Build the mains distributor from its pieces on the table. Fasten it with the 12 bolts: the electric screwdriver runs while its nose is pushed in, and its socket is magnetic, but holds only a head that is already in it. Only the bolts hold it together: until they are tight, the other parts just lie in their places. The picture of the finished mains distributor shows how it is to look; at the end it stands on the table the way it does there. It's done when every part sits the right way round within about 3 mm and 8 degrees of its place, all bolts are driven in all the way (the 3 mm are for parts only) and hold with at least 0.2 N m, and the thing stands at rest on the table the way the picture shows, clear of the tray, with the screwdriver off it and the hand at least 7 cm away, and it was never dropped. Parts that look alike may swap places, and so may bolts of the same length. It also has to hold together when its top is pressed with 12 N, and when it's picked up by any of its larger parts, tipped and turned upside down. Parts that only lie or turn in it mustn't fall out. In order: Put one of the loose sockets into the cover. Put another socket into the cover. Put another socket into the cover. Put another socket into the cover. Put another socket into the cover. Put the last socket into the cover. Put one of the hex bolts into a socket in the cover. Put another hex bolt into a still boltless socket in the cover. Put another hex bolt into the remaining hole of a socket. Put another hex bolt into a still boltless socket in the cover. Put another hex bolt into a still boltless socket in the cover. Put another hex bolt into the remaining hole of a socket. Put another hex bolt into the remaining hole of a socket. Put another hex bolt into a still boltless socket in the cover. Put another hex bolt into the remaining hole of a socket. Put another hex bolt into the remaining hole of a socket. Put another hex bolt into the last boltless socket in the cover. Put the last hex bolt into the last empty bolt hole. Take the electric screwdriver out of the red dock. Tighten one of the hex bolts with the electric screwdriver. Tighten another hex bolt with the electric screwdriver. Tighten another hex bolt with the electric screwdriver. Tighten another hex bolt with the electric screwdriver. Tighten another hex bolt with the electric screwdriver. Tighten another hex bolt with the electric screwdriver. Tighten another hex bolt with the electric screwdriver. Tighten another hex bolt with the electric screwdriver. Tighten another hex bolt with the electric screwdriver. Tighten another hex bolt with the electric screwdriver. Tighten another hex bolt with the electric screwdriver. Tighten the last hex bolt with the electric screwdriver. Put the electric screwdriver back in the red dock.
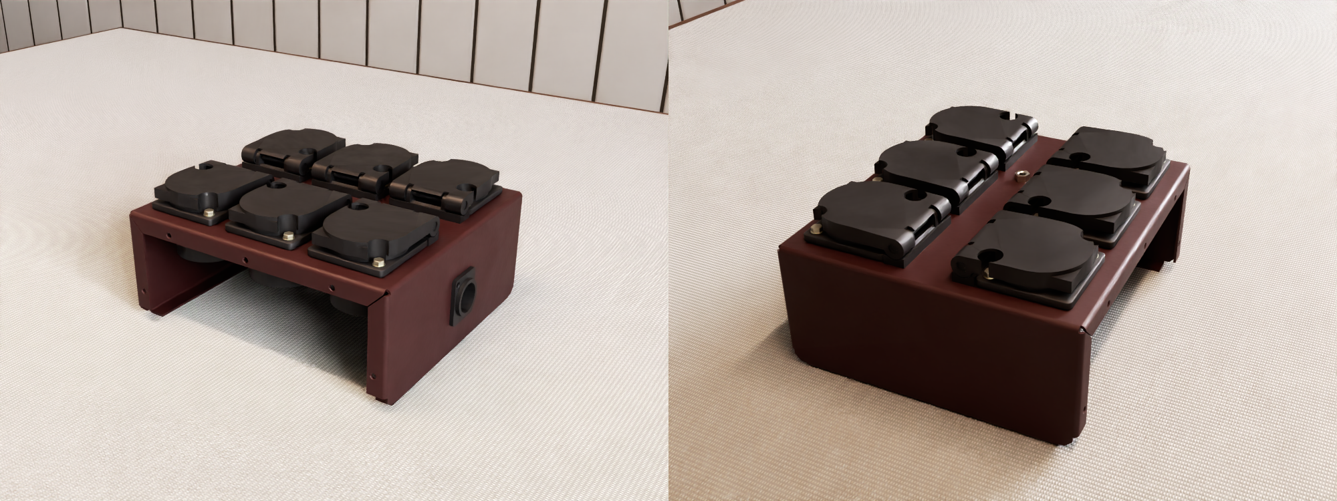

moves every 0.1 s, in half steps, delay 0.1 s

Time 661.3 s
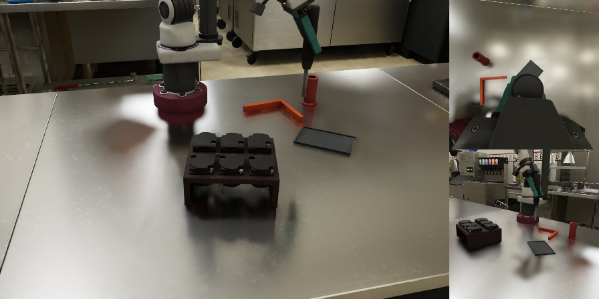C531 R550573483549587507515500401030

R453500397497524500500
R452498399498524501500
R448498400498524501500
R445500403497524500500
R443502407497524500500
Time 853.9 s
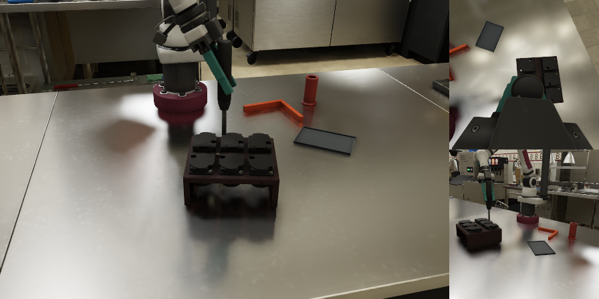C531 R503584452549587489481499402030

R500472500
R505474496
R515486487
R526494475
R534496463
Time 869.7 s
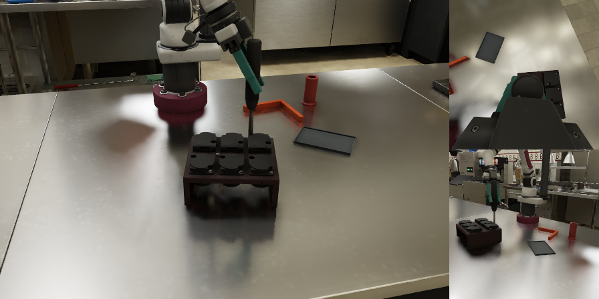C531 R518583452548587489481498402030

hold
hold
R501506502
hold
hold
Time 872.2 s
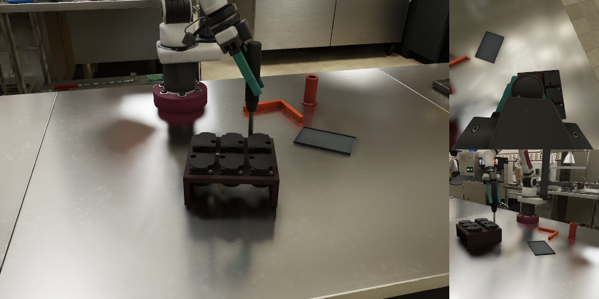C531 R518584452548587489481498402030

hold
hold
hold
hold
hold
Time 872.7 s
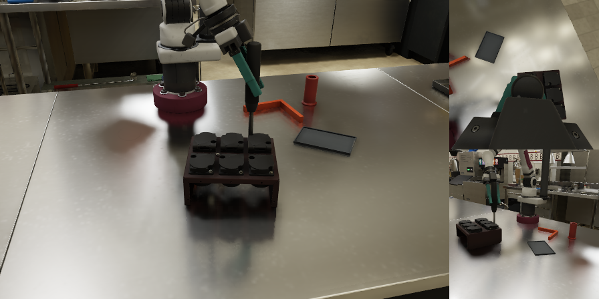C531 R518584452549587489481499402030

R501508502
hold
hold
hold
hold
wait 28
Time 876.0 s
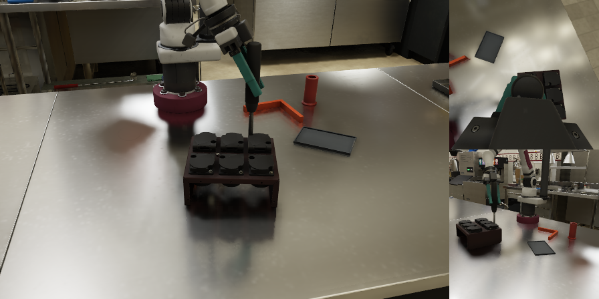C531 R518585452548587489481498402030

hold
hold
hold
hold
hold
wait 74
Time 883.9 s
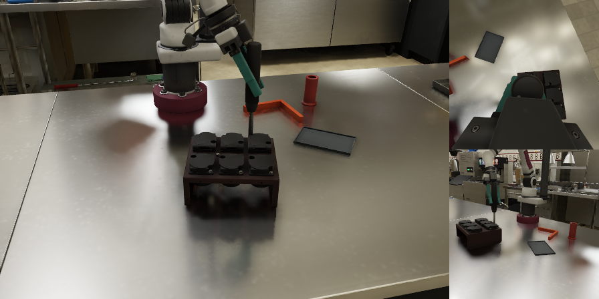C531 R518585452548587489481498402030

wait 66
R501502502
R500496500
R500488500
R500480500
R503466503
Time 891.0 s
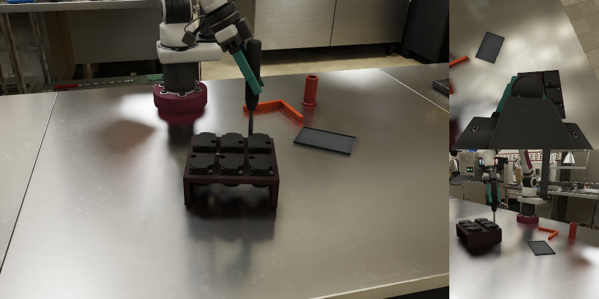C531 R518581452548587489481499402030

R505460506500498500500
R517464520500494500500
R530468535500490500500
R546480556502484499500
R557490572502478499500
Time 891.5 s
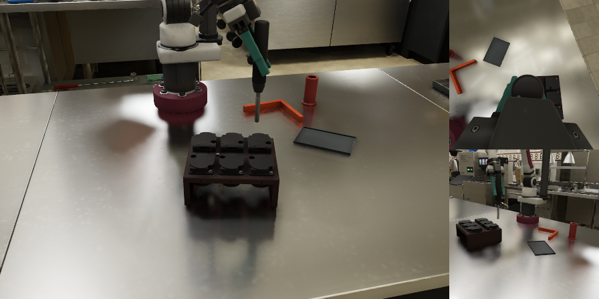C531 R526574461549587493489499401030

R565496587500476500500
R565498597500476500500
R564498601502474499500
R562498602503474497500
R559496602502474499500
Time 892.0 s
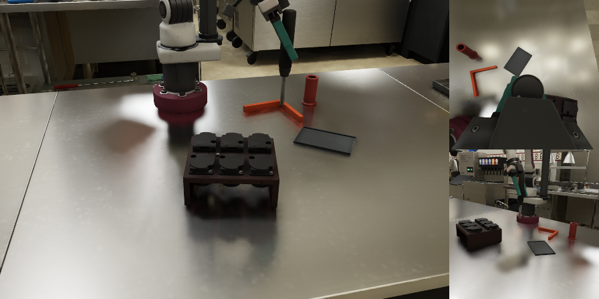C531 R542574484549587503509498400030

R557496602503474500500
R554496602503474500500
R552496603502474499500
R549496608502474499500
R546494611503474497500
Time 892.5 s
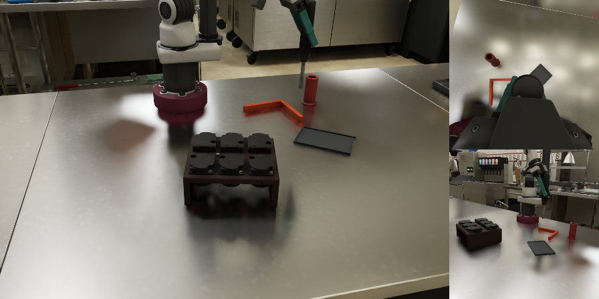C531 R556573511547587514532498405030

R543496611503472497500
R540498611503472500500
R535500610503474500500
R529502604503476497500
R525516590503478497500
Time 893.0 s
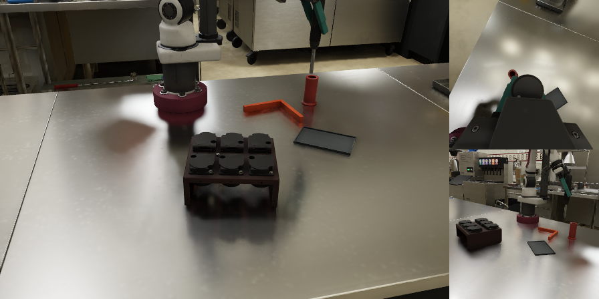C531 R567573540542587525553498415030

R519532571503484500500
R512550545503490500500
R506560522502494499500
R498566507
R494564500
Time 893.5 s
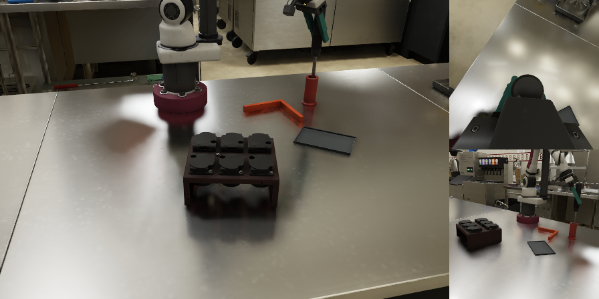C531 R570589551540587530561499420030

R495556497
R497544497
R497526497
hold
hold
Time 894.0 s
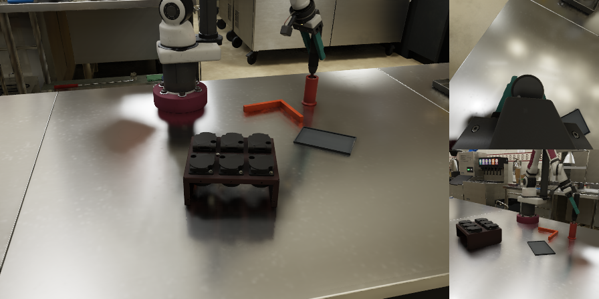C531 R569597550540587530561499420030

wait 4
R500498500
hold
R500500500
R502506499
R503510500
R503510500
R502510499
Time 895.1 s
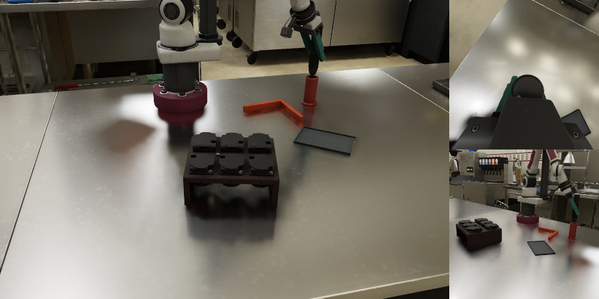C531 R570598550540587530561499420030

R502510499
R500510500
R498510501
R500510500
R500508500
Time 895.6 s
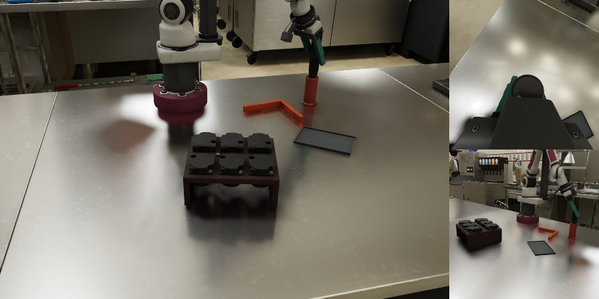C531 R570602550540587530561499420030

R500506500
R500504500500500500500
hold
hold
hold
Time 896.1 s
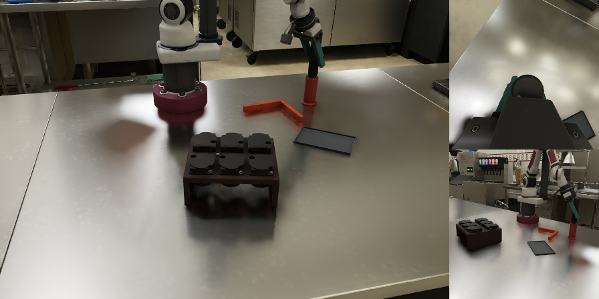C531 R570602550540587530561499420030

hold
R501502502500500500522
hold
hold
hold
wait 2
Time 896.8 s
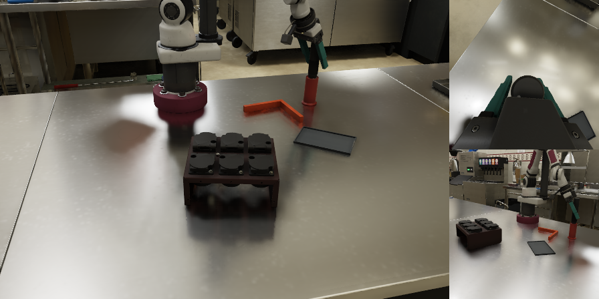C531 R570603550540587530560499420052

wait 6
R499498498
R495486497
R489472491
R485458486
R480452483502500499500
R476452481
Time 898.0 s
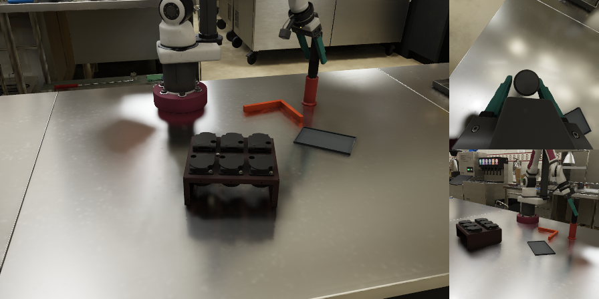C531 R567596548540587529560499420052

R476454481
R480458483498500501500
R483466486
R491480492
R497494497
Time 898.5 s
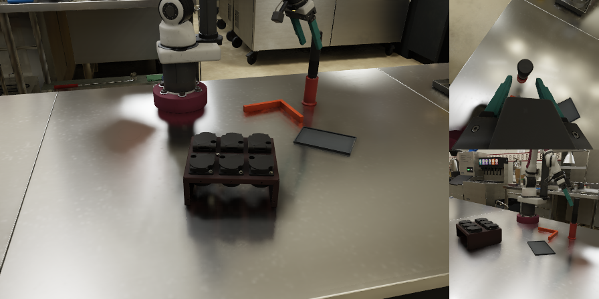C531 R562585544541587529560499420052

hold
hold
hold
hold
hold
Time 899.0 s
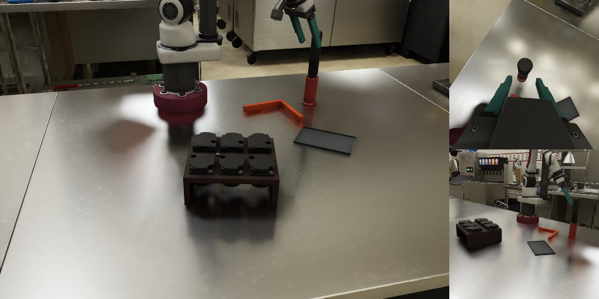C531 R562585544540587529560499420052

hold
hold
hold
hold
hold
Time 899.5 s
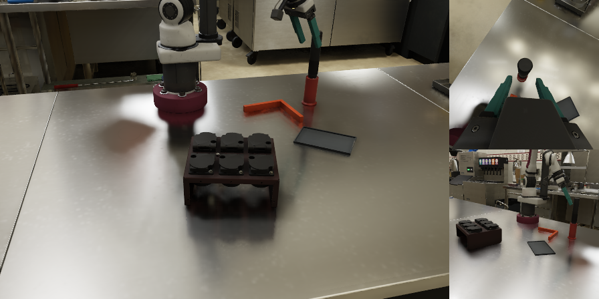C531 R562585544540587529560499420052

done
